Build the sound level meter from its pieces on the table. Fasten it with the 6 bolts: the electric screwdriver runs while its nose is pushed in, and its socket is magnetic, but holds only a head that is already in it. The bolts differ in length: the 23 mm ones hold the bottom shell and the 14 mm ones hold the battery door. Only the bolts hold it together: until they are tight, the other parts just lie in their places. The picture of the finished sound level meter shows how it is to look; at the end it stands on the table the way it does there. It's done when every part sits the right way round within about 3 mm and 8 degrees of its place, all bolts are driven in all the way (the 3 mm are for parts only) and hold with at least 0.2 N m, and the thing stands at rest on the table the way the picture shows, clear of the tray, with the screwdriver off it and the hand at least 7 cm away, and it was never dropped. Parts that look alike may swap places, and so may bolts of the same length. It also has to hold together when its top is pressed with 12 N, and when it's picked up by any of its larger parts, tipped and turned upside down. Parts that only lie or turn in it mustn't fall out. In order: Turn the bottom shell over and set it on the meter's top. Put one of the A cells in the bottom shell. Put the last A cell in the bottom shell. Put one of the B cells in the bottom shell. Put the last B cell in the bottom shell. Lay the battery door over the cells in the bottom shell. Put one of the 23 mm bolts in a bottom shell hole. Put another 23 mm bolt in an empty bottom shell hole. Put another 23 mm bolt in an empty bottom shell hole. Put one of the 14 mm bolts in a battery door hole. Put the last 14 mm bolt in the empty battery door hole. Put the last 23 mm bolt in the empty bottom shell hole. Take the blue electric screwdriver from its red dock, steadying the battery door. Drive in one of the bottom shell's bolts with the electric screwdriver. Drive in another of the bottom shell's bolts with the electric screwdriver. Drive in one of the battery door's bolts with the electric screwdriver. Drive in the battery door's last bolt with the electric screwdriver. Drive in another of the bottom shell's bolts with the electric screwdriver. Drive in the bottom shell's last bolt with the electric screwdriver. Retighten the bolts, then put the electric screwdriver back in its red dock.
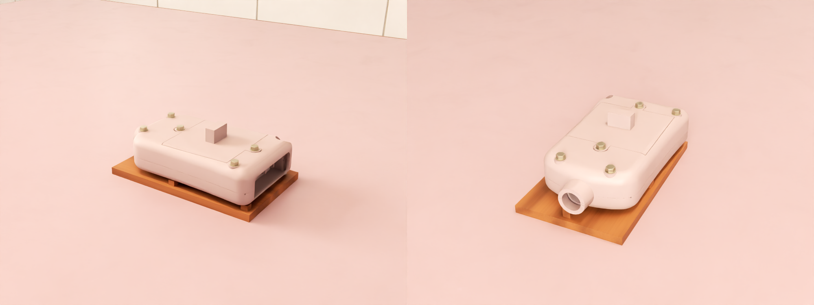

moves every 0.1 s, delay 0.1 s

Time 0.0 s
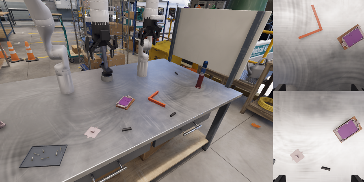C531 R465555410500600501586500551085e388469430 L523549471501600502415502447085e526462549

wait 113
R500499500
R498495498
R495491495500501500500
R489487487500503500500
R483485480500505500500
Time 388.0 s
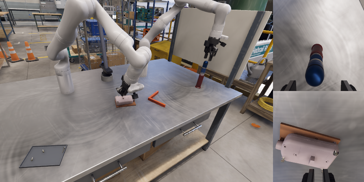C531 R486614429477587543414502450012e446502416 L642575505499600502503502400062e585482557

R484498480495518498500
R486497481495518498500
R485498480495518498500
R485498480495518498500
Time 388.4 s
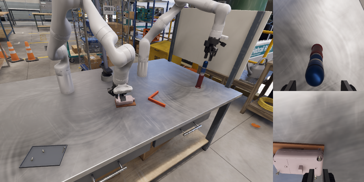C531 R479613420493591540403502478012e432491415 L642575505499600502503502400062e585482557

R484499479494518499500
R485499480494518500500
R485499481495518500500
R485500481495518500500
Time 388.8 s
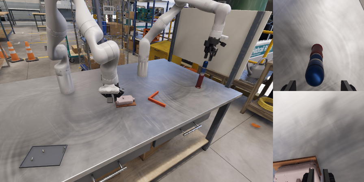C531 R473613413502594534400502501012e426486417 L642575505499600502503502400062e585482557

R485500481494518500500
R485500481494518501500
R485499480495518502500
R484499480495518502500
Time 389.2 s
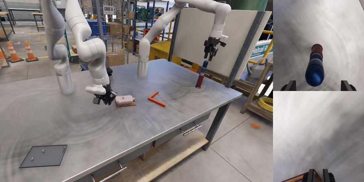C531 R466613404510597524405502531012e419481421 L642575505499600502503502400062e585482557

R484499480495518502500
R483500481495518502500
R483500480495518503500
R484501480495518503500
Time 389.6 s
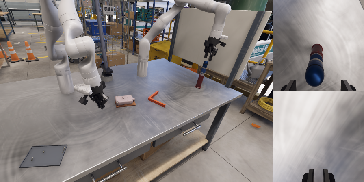C531 R459614395512598514417502556012e416478425 L642575505499600502503502400062e585482557

R486501480495518503500
R486502482496518504500
R486500482496517504500
R484500482496518505500
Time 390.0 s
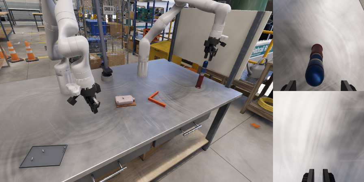C531 R453614387509599505435502576012e417477427 L642575505499600502503502400062e584482557

R484500482497518505500
R484500481497518505500
R483501480497518505500
R484501482497517505500
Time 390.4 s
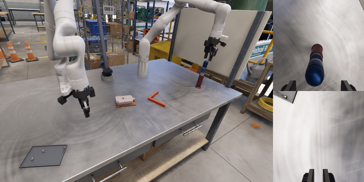C531 R446614379503600500458502591012e420478428 L642575505499600502503502400062e584482557

R483501482498518505500e508505497
R483501482499518505500
R482502481499518506500
R484503481499518506500
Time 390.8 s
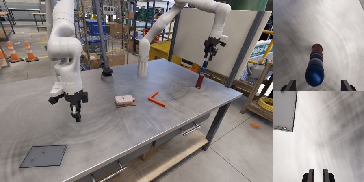C531 R439615370495600498483501599012e424481426 L642575505499600502503502400062e584482557

R484503482499518506500
R484502481500518505500
R485502482500517505500
R483502481501518506500
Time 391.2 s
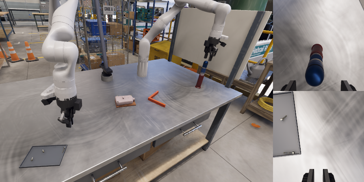C531 R432616362487599500510501599012e430486422 L642575505499600502503502400062e584482557

R485503481501518506500
R485504480501518505500
R485504481502518505500
R484502481502518505500
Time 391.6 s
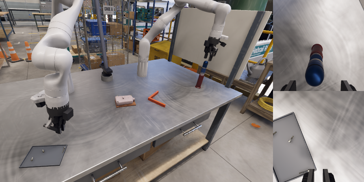C531 R425617354480598507537501593012e435494414 L642575505499600502503502400062e584482557

R484501482502518505500
R484503481503518504500
R483505481504518504500
R483506482504518504500
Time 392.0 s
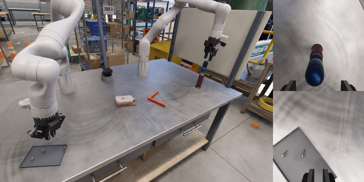C531 R418618346476596517560501580012e435505403 L642575505499600502503502400062e584482557

R485506483503518504500
R484507482504518504500
R484507482504518503500
R483508483504517503500
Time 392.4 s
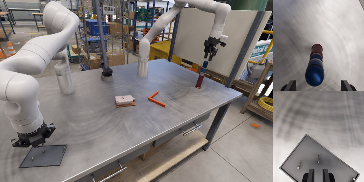C531 R412620339477593527577501563012e433514393 L642575505499600502503502400062e584482557

R486508485504516502500
R487510487504514501500
R490511490503510501500
R494511493502506501500
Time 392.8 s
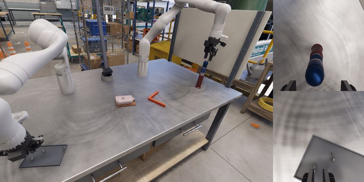C531 R405624332481591537589500545012e424527381 L642575505499600502503502400062e584482557

R499509496501503500500
R498505498
R499501499
hold
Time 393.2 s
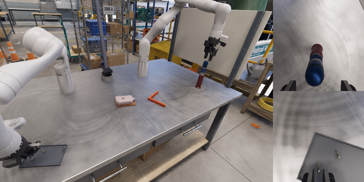C531 R404627331482590540591500541012e421533377 L642575505499600502503502400062e584482557

hold
hold
hold
R500500500
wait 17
R500501501500501500500
R498504503
R497508506500501500500
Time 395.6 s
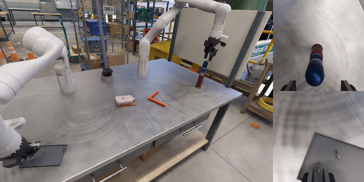C531 R404628332483590540592500540012e421533377 L642575505499600502503502400062e584482557

R498512506500501500500
R499514505
R499512504
R499509502
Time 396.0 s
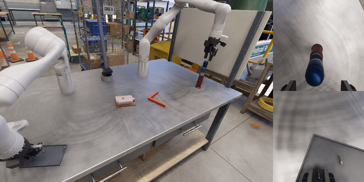C531 R403633334483590540592500539012e422533378 L642575505499600502503502400062e584482557

R500506501
R500505501
R500503501
R501501500499500500488
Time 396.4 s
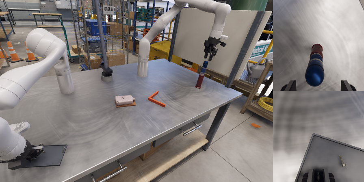C531 R403635334483590540592500539012e422534377 L642575505499600502503502400062e584482557

hold
hold
hold
hold
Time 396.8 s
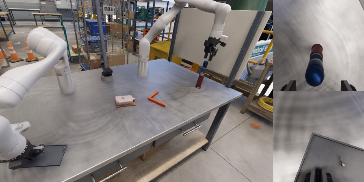C531 R404635334483590539592501539006e423533378 L642575505499600502503502400062e584482557

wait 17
R499500500
R499497500
R499496500500498500500
R500495499500494500500
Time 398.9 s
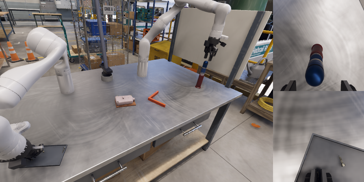C531 R403634334483590539591500540006e423533378 L642575505499600502503502400062e584482557

R500497500500490500500
R500498500500487500500
R500498500500485500500
R500498500500482501500
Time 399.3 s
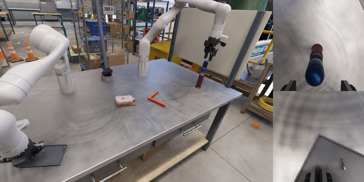C531 R403633334476590535583500556006e426530380 L642575505499600502503502400062e584482557

R500499500500481501500
R500500499500481500500
R500499499499482500500
R500499500499482500500
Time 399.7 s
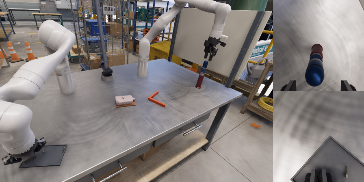C531 R403633334468590528566500575006e430528384 L642575505499600502503502400062e584482557

R500500500500481500500
R499500499500481501500
R500501500499483501500
R501501500499486500500
